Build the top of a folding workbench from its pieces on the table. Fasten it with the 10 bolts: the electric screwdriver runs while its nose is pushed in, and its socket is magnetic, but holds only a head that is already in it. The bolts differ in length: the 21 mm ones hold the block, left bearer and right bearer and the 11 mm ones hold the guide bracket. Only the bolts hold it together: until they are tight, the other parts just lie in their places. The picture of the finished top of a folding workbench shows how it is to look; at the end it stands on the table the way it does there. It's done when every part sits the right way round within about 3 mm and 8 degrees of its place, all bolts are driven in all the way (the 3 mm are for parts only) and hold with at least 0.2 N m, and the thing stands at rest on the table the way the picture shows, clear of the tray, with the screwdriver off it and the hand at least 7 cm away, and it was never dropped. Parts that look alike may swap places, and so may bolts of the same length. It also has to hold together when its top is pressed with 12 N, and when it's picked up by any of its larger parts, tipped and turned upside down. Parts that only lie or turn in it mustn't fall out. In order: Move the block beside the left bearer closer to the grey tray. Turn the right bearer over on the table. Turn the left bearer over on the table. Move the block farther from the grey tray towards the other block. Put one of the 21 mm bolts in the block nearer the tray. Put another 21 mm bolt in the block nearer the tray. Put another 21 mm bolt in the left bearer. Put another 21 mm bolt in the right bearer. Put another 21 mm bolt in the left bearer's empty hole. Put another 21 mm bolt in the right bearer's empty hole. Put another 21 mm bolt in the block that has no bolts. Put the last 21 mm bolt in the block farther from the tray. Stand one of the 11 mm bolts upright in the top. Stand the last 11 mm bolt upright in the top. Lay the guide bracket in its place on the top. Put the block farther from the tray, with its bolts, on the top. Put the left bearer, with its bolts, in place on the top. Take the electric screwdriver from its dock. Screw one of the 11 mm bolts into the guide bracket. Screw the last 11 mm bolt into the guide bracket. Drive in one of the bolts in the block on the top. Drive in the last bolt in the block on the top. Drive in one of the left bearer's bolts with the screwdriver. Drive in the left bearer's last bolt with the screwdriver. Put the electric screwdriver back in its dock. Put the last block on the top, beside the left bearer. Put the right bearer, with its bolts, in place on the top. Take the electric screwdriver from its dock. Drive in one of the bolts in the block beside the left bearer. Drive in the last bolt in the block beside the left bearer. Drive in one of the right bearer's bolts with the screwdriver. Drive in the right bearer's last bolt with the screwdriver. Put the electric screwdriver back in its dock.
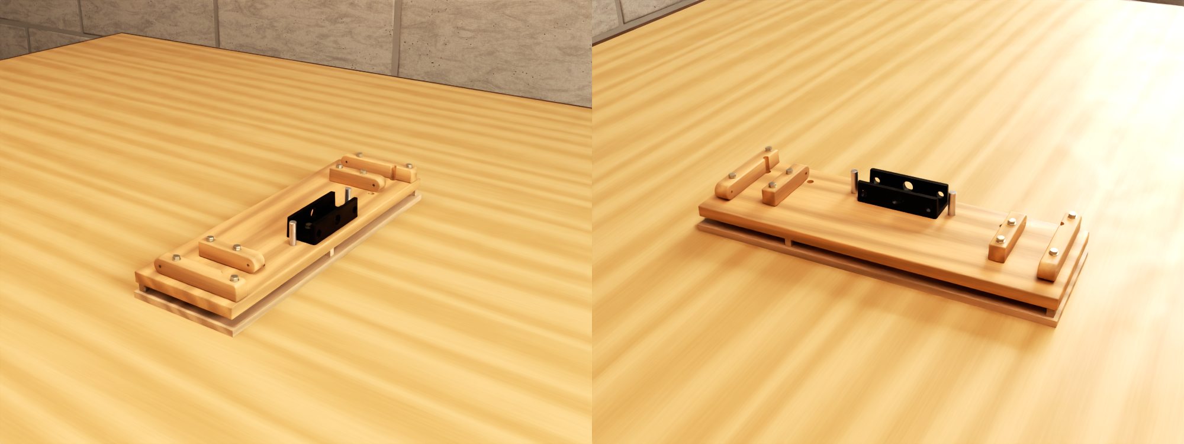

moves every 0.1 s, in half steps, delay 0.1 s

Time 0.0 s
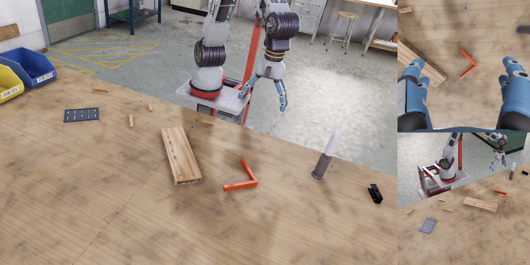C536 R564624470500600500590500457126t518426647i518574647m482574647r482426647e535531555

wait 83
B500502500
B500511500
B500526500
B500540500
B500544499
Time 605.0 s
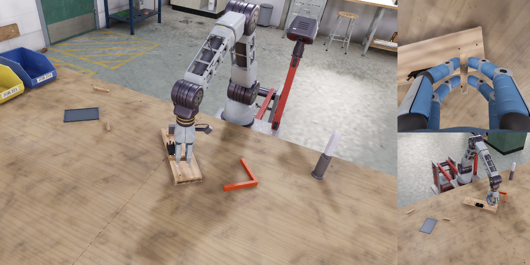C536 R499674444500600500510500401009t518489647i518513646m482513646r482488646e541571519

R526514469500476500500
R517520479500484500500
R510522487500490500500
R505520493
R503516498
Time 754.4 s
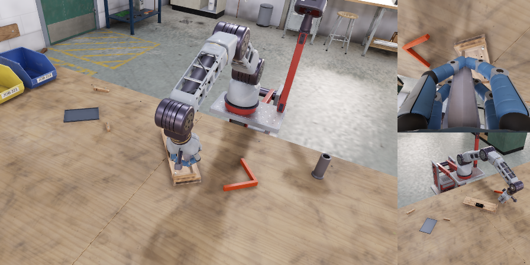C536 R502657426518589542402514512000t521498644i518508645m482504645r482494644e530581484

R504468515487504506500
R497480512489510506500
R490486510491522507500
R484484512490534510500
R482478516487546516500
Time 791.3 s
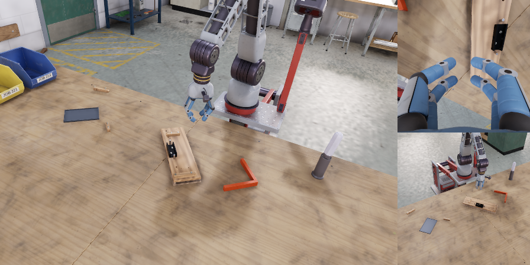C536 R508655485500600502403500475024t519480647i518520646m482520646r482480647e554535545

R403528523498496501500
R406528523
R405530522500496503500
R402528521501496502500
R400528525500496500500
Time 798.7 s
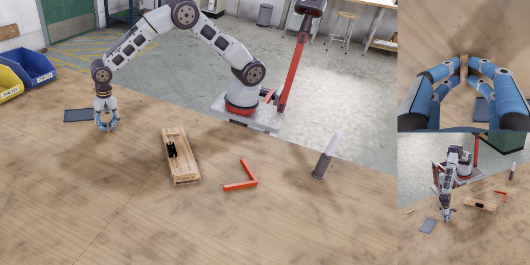C536 R416691508500600500407500464011t519488647i518514647m482513647r482486647e489574535

Rt500507497
hold
hold
hold
hold
hold
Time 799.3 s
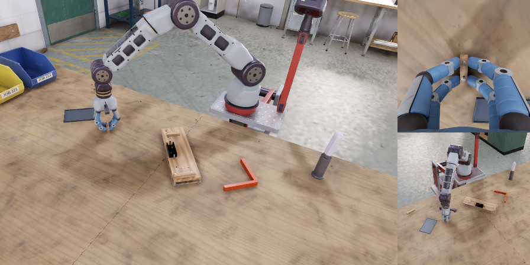C536 R416691508500600500407500464009t519489646i518513646m482512646r482487646e489574535

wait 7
R500498500
R500490500
R502474499
R503460500
R506454498
R512454493500496500500
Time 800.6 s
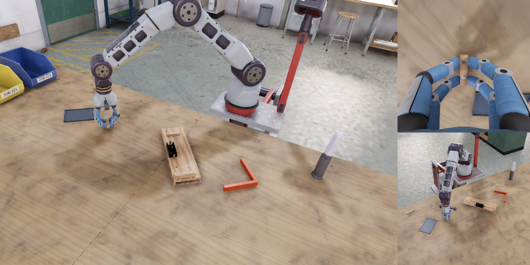C536 R417685508500600500407500464009t519489646i518513646m482512646r482487646e490571536

R520460484500488500500
R531472478500484500500
R542482469502480499500
R550484463502478499500
R550486460500476500500
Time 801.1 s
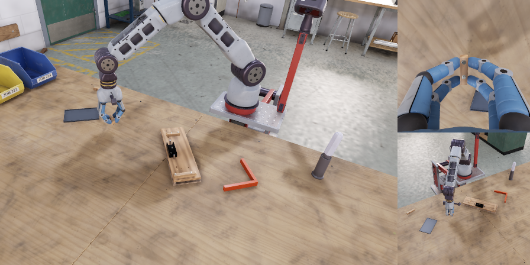C536 R424677502500600501412500452009t519489646i518513646m482512646r482487646e497565535

R548488464500476500500
R548488464499476498500
R550488463499476498500
R550490463500476500500
R548492464500476500500
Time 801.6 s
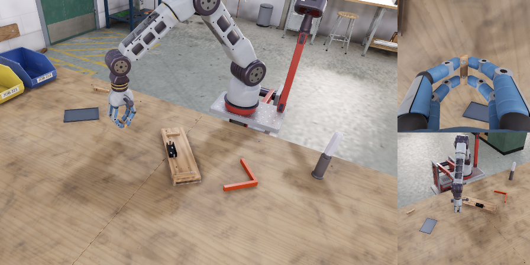C536 R437674492500600500425500434008t519489646i518513646m482512646r482488646e505559531

R547492466499476498500
R548490464499476498500
R548488464500476500500
R547486466500476500500
R548490467500476500500
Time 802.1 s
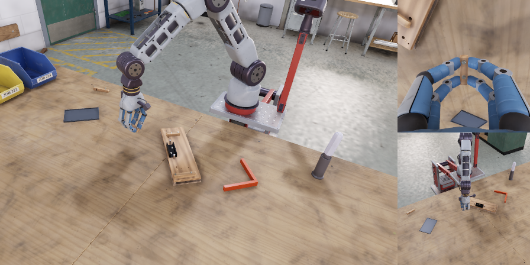C536 R450671483500600500441500419006t519490646i518512646m482511646r482489646e513555528

R548494467500476500500
R547496466500474500500
R548502467499474498500
R551502465499476498500
R553504463500476500500
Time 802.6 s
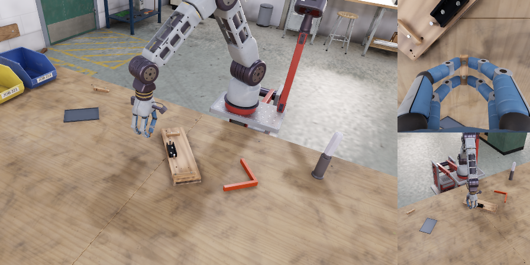C536 R462670474500600500461500408006t519490646i518512646m482511646r482489646e520552524

R551504462500476500500
R548504464500476500500
R547504466500476500500
R545504464499476498500
R548506464499476498500
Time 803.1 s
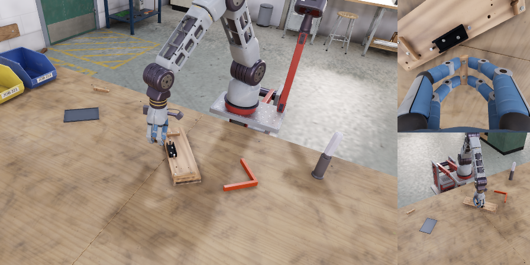C536 R475671464499600500483500402006t519490646i518512646m482511646r482489646e526551520

R551506465500476500500
R551506465500474500500
R551506465500474500500
R551508465499476498500
R550506466499476498500
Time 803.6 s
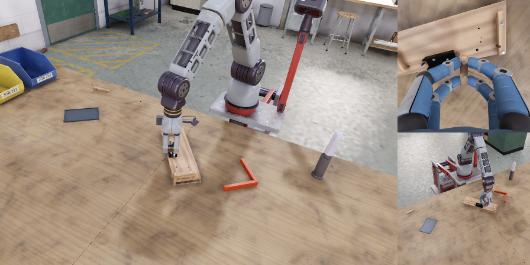C536 R489673454500600500506500400006t519490646i518512646m482511646r482489646e531551515

R544510468500478500500
R539516469500480500500
R530522476500484500500
R520526484500490500500
R511524491
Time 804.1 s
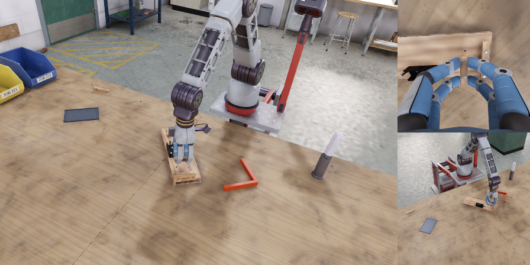C536 R498677447500600500523500403006t519490646i518512646m482511646r482489646e535553510

R505518496500498500500
R500508500
R500504500
hold
hold
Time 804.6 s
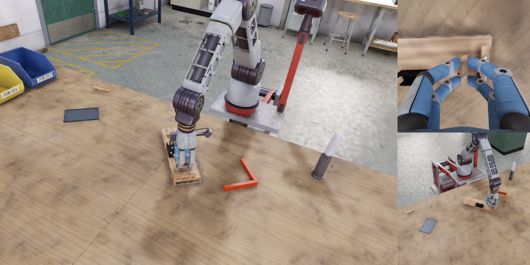C536 R499680446500600500525500403006t519490646i518512646m482511646r482489646e535555508

hold
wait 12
R500504500
R500506500500498500500
R500510503500496500500
R500512503500496500500
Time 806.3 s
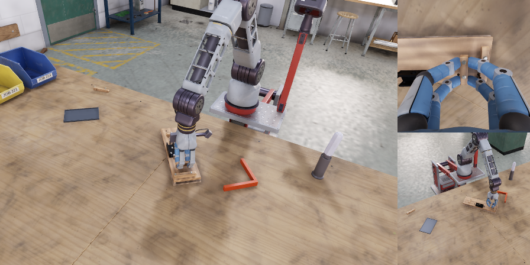C536 R499681446500600500526500403006t519490646i518512646m482511646r482489646e535555507

R500512503
R500510500
hold
hold
hold
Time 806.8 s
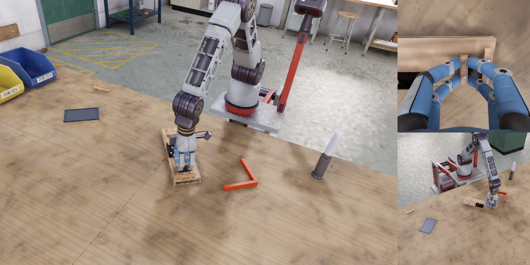C536 R499683446500600500527500404006t519490646i518512646m482511646r482489646e534556506

hold
hold
hold
hold
hold
